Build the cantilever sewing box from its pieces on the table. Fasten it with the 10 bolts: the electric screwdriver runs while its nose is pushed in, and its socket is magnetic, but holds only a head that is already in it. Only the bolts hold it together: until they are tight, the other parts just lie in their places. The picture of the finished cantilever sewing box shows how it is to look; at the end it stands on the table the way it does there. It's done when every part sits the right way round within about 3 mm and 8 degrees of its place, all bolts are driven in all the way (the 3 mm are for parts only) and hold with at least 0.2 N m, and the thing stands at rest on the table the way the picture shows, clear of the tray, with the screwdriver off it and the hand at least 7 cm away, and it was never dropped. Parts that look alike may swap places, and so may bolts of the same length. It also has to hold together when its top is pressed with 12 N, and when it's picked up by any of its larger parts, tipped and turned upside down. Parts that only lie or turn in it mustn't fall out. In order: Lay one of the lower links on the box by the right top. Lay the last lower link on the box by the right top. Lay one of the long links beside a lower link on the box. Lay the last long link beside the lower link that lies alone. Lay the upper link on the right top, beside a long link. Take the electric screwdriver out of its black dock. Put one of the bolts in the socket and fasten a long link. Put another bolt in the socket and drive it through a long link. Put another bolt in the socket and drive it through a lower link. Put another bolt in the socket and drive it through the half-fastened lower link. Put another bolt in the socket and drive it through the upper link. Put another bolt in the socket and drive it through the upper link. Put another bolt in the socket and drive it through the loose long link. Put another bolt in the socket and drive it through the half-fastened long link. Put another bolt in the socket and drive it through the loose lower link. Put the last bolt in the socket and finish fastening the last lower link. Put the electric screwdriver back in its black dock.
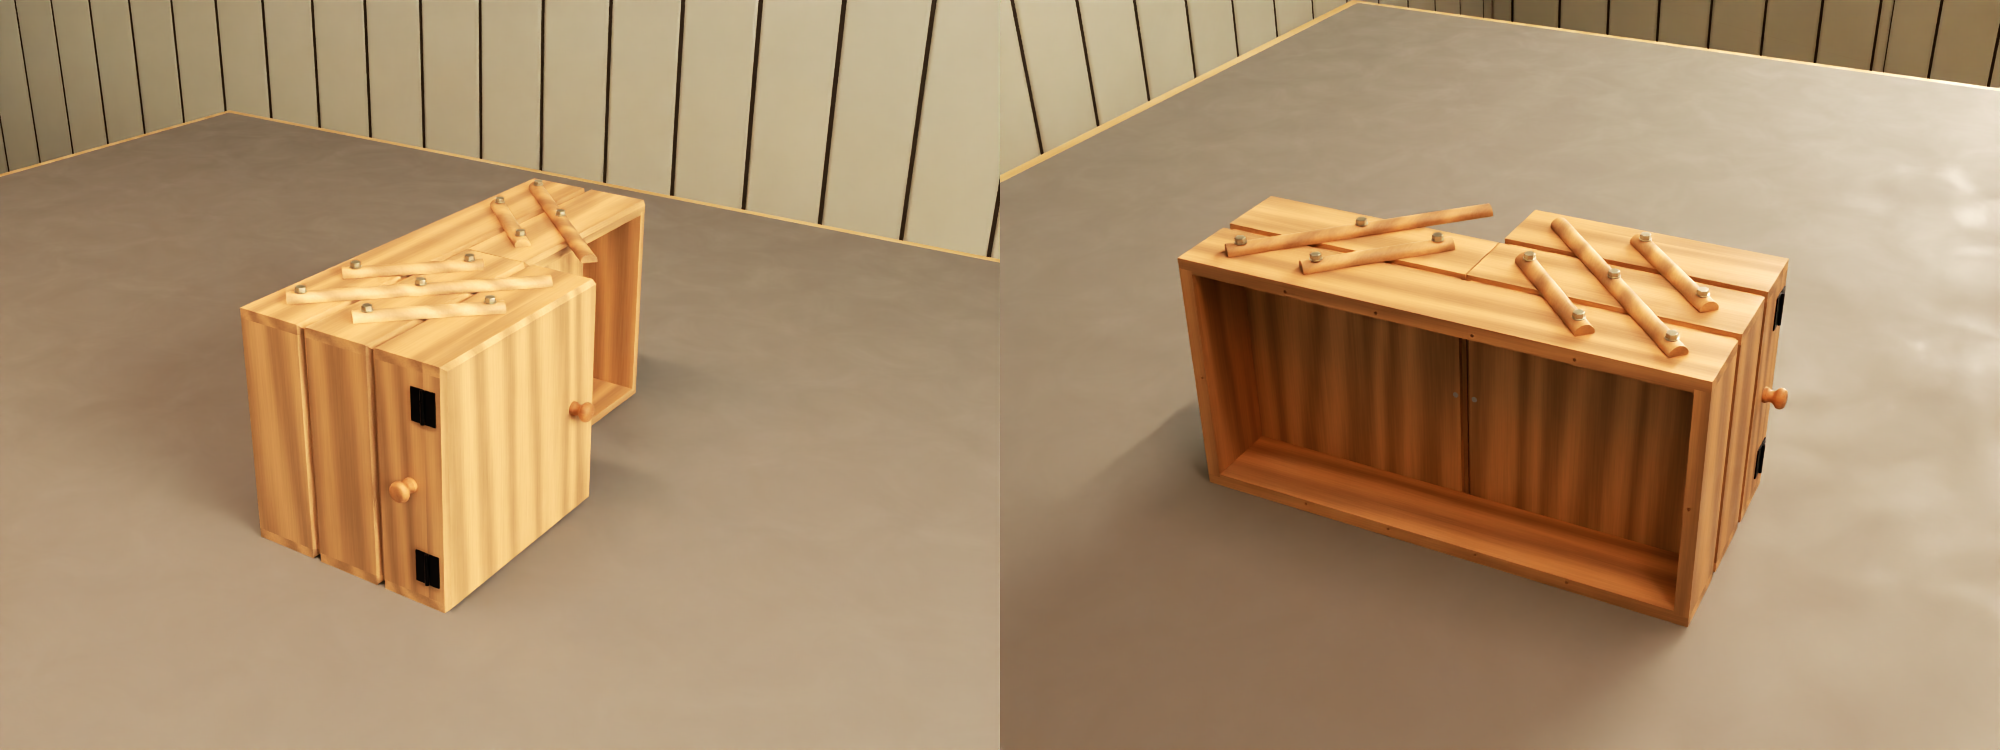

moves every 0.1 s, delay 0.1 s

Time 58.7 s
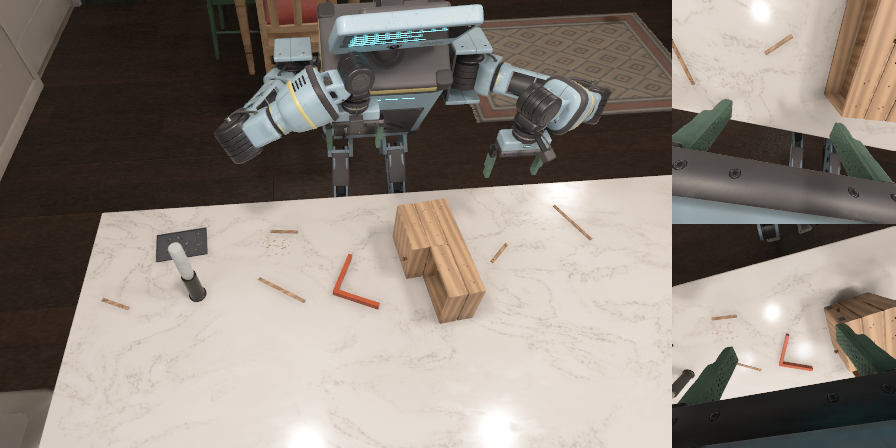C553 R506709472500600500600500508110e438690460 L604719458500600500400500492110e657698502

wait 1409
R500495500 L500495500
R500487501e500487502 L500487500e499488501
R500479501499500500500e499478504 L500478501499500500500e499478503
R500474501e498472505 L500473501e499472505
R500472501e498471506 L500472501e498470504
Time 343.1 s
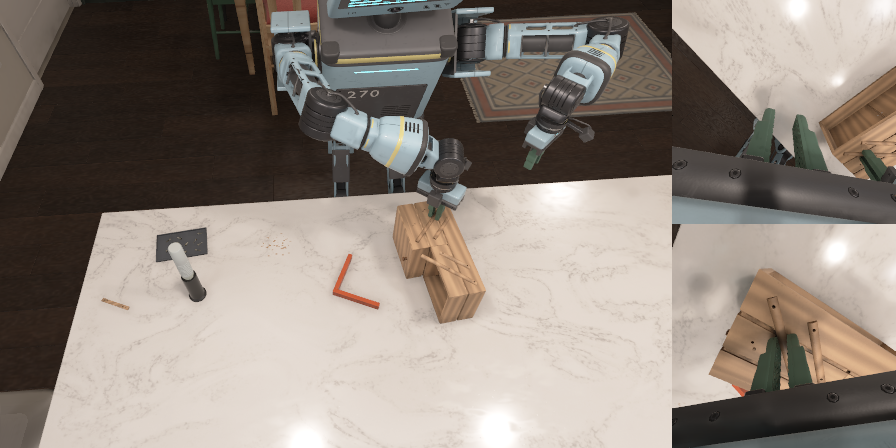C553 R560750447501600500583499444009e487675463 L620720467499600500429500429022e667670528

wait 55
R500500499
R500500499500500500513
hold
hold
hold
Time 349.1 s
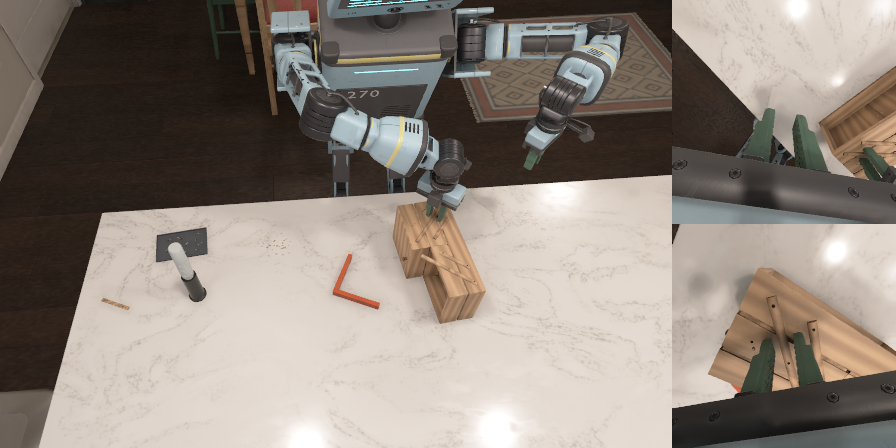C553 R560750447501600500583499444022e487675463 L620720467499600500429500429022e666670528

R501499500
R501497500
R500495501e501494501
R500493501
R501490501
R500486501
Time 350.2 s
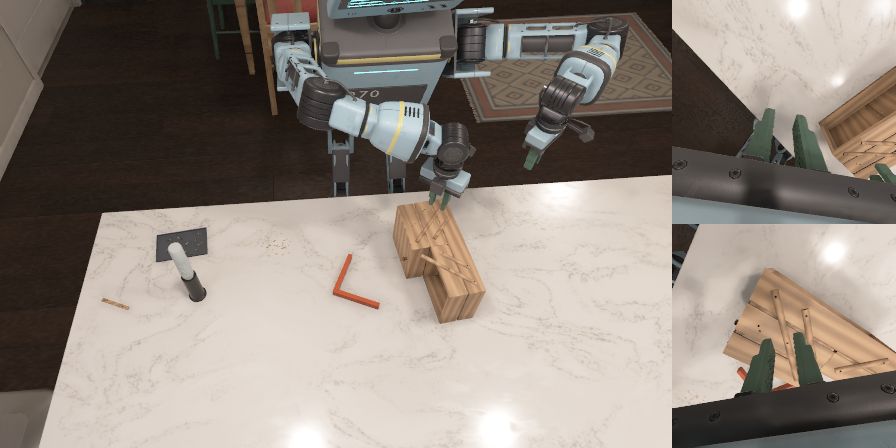C553 R561737447501600500583499444022e486668464 L620720467499600500429500429022e667670528

R500488500
R500493500
hold
hold
hold
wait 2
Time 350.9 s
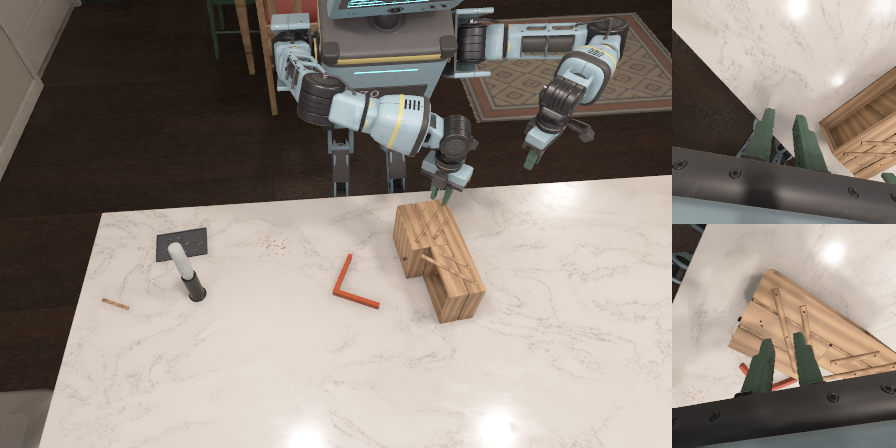C553 R561732447501600500583499444022e486665465 L620720467499600500429500429022e667670528

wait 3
B500498500
B500496500
B500493500
B500490500
B500488500
B500486500
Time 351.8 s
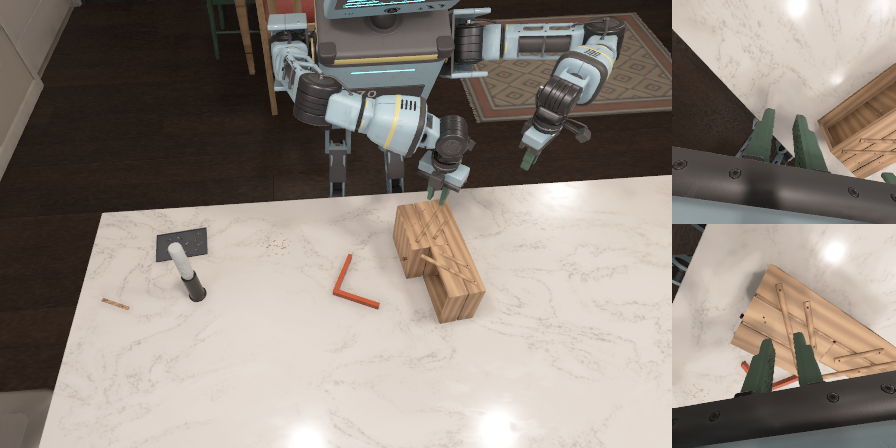C553 R558732447501600500583499444022e483665465 L618720466499600500429500429022e664670528

B500484500
B501482501
B501480501
B500477500
B500475500
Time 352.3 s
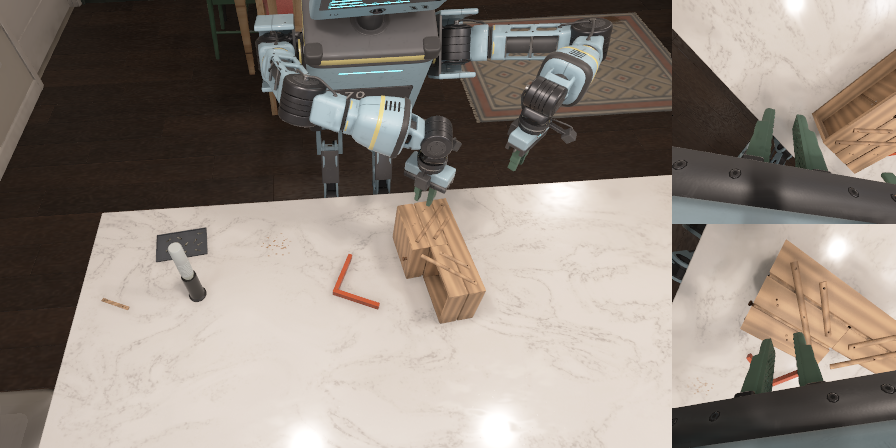C553 R549732446501600500583499444022e474665464 L609720466499600500429500429022e655670527

B500474500
B500472501
B500470501
B501468500
B501467500
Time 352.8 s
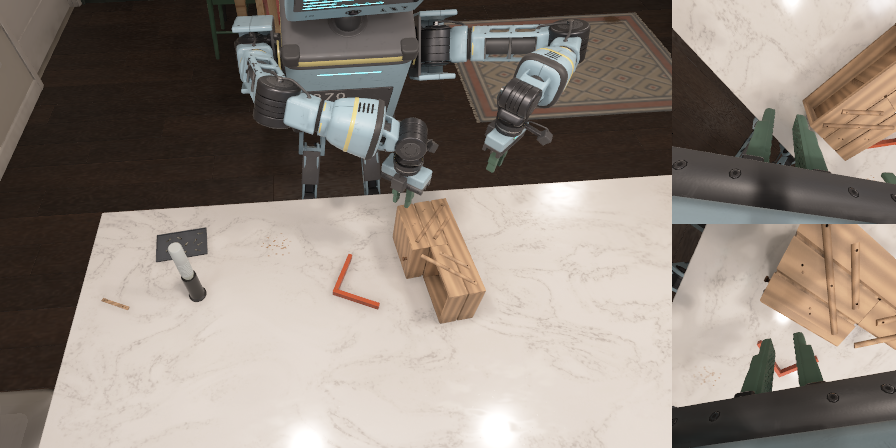C553 R535732445501600500583499444022e460665462 L594720464499600500429500429022e640670526

B501466500
B500464501
B500463501
B500463501
B501462500
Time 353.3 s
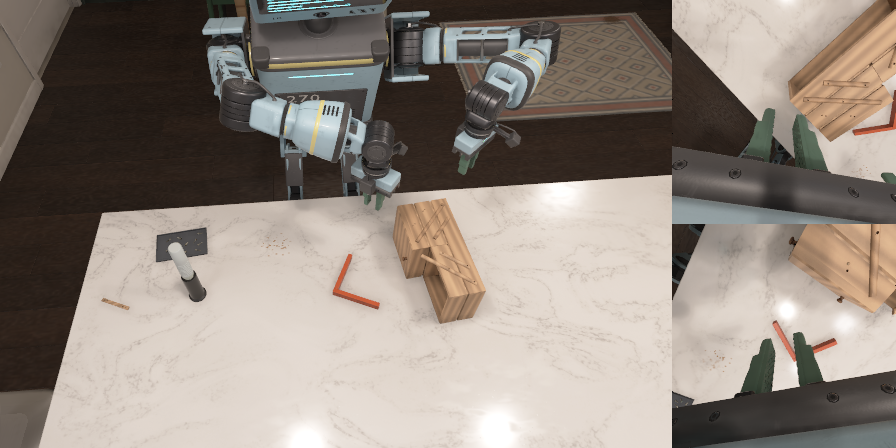C553 R516732443501600500583499444022e441665460 L575720463499600500430500429022e621670525

B501461500
B501461500
B500460501
B500460501
B500460501
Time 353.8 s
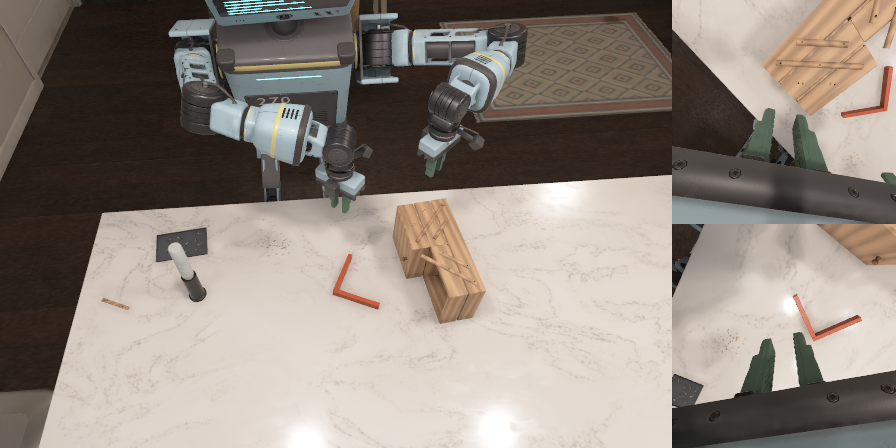C553 R495732441501600500583499444022e420665458 L554720461499600500430500429022e600670523

B501460500
B501460500
B501460501
B500461501
B500462501
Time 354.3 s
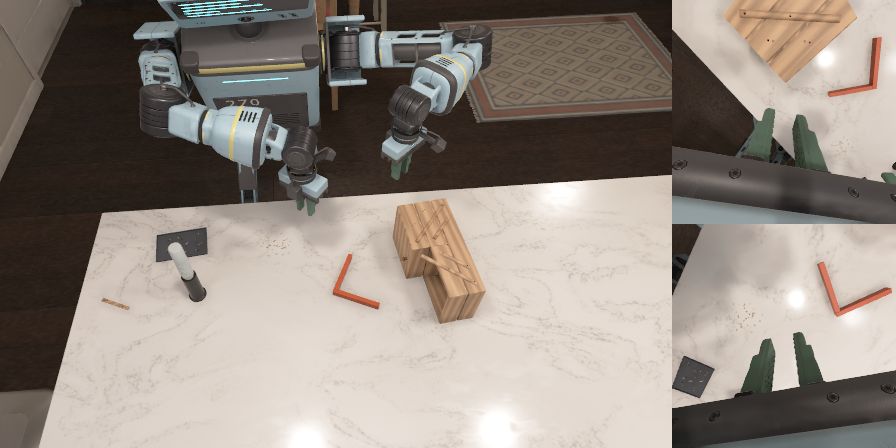C553 R473732439501600500583499445022e398665456 L532720459499600500430500429022e578670521

B500463500
B501463500
B501464500
B501465501
B500467501
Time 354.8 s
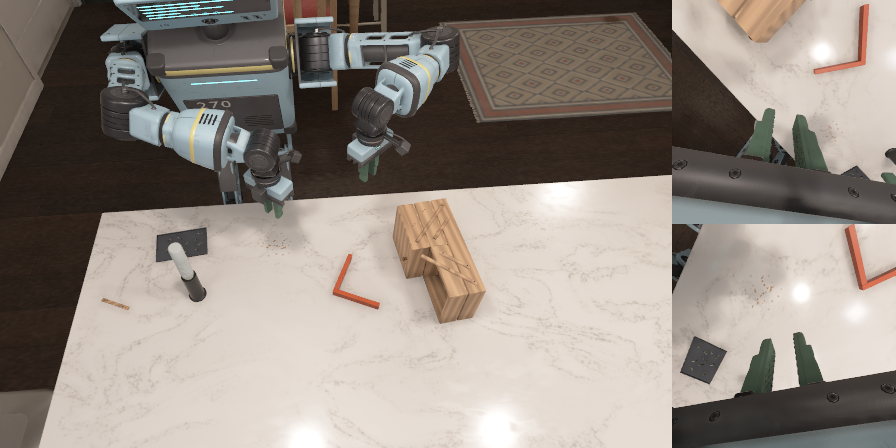C553 R453732437501600500583499445022e378665454 L512720457499600500430500429022e558670519

B500468501
B500470500
B500472500
B500474500
B501475501
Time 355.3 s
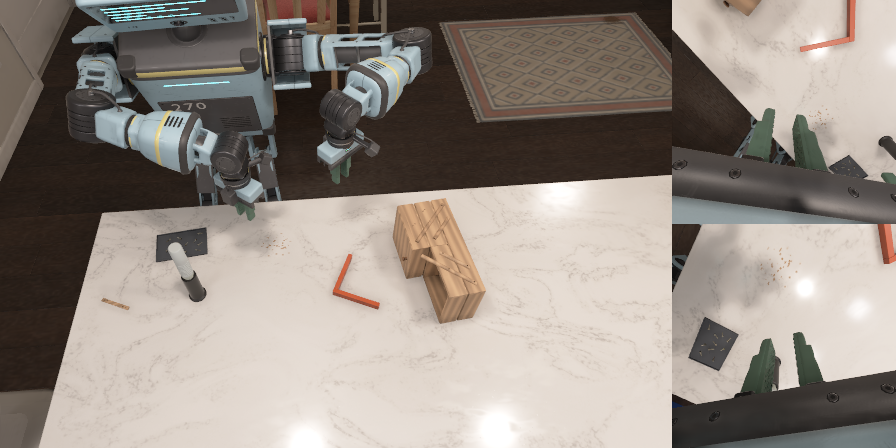C553 R436732435501600500583499445022e361665452 L495720455499600500430500429022e541670517

B501477501
B500480500
B500481500
B500484500
B500486500
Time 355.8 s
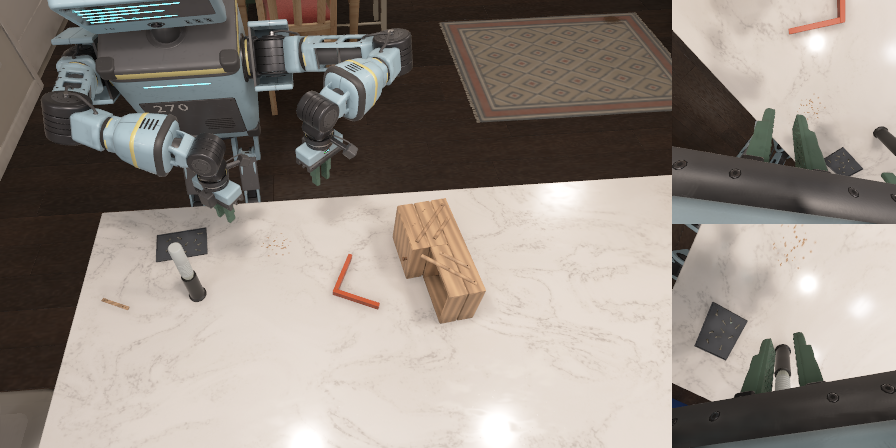C553 R424732434501600500583499445022e350665451 L484720454499600500430500428022e529670516

B500488500
B500490500
B500493500
B500496500
B500498500
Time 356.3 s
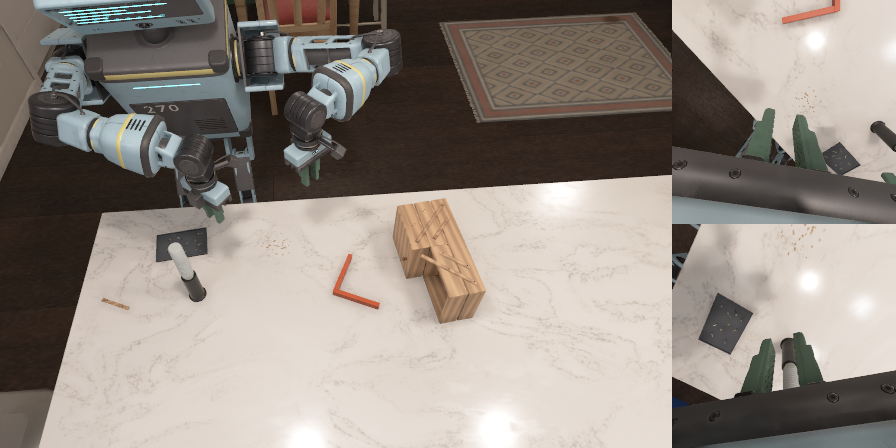C553 R418732433501600500583499445022e344665450 L478720453499600500430500428022e523670516

hold
hold
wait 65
R496500499500502500500
R491501497500504500500
R483503493500507500500
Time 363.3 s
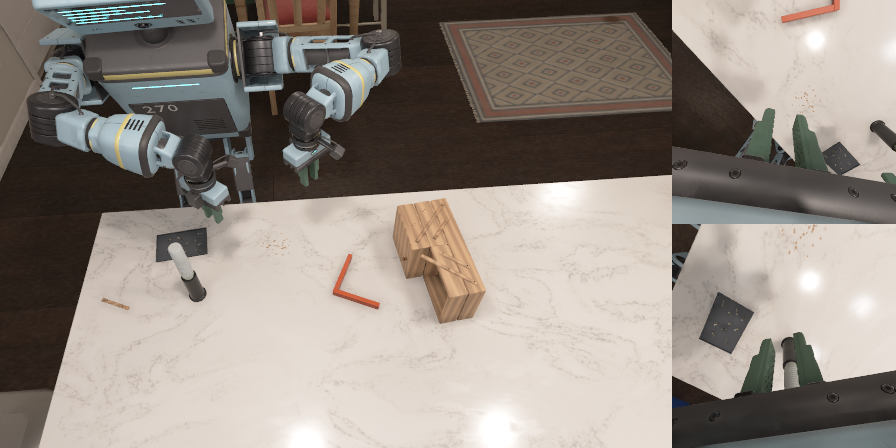C553 R417732433501600500583499444022e343665450 L477720453499600500430500428022e523670516

R475505490500510500500
R466504486500514500500
R460504484500517500504
R456505483500519500500
R454506483500519500497e461496499
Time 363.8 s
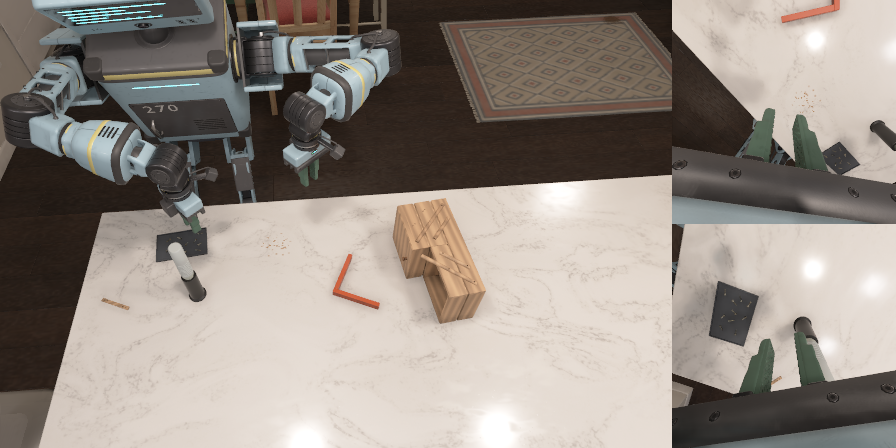C553 R402734427501600499569499427026e329664447 L477720453499600500430500428022e523670516

R454509482500519500500
R454512481501520500500
R455519482501520500500
R457523484500519501500
R460528485500520501500e475509502
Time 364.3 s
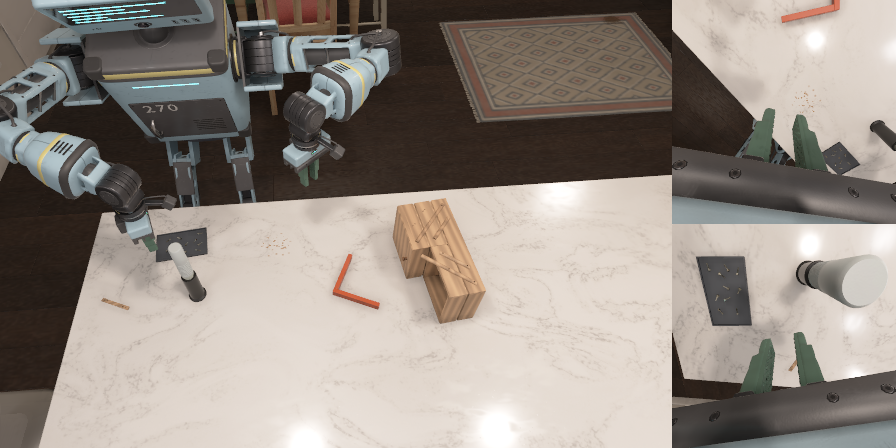C553 R377740417501600500538499407023e309665447 L477720453499600500430500428022e523670516

R463531486500520500500
R465534486500519500500
R466535486500520500500
R466535487500519500500
R466534487499519500500
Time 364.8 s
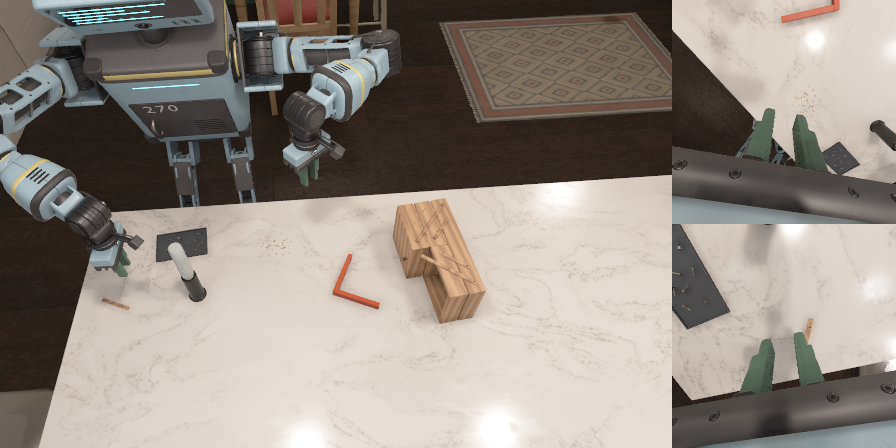C553 R357758409501600500501500400023e297673447 L477720453499600500430500428022e523671516

R468531489499517500500e489514502
R473527491500515500500
R479522493500511500500
R484519497500508501500
R491509497
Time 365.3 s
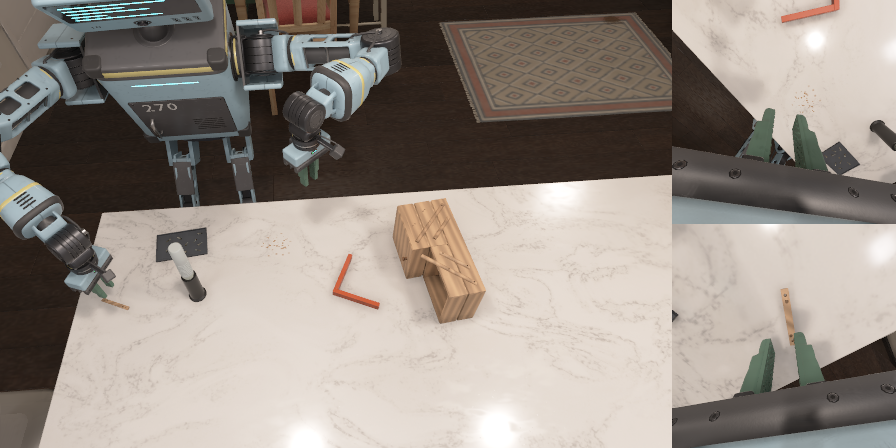C553 R341774404500600500471500404023e291682449 L477720453499600500430500428022e523670516

R496504499500502500500
hold
hold
R501500500
hold
hold
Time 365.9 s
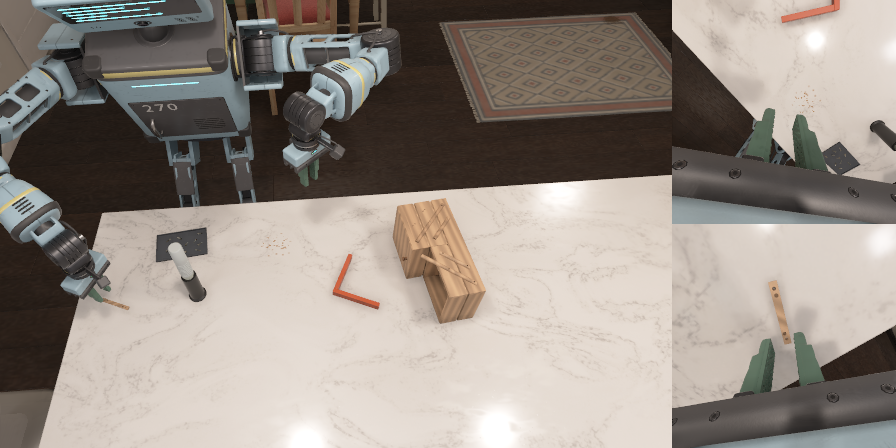C553 R339777403500600500467500406023e290683449 L477720453499600500430500428022e523670516

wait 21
R500502500
R500504500
R499508500
R497512499500500500503
R497515500
